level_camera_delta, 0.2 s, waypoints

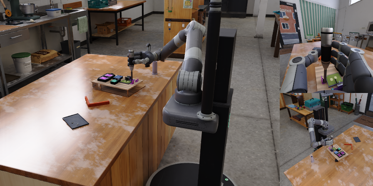R -57 541 1808, -74 -5 -67, -67 3 74, 27, tips 0 -27 176, 30 23 178, 0 24 177, -30 24 178. Base. Camera 751, -1 39 92, 100 2 0

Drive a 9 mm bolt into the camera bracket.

R501504500500500500486t500527489i500486496m500487496r500485495 B500500500
